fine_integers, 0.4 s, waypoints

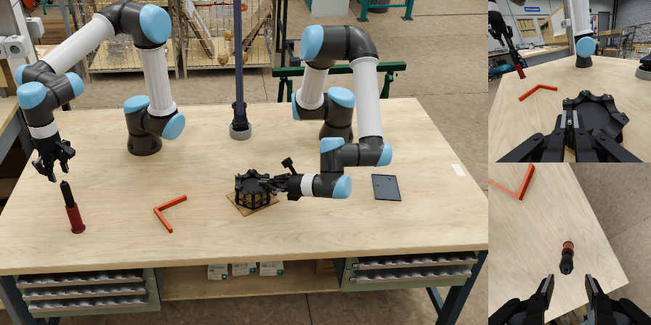R 554 -602 264, 0 1 -100, 86 -50 -1, 46. L 506 61 137, -49 -82 -30, -83 54 -13, 6. Camera 1720 -78 1168, -79 4 -61, 6 100 -1
55376,-60174,26441,-27144,-15602,-109,4606,50573,6149,13679,8452,-17608,7973,628

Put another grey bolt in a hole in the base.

55377,-60179,26432,-27134,-15594,-117,4604,50838,3639,11660,9301,-16209,7438,576
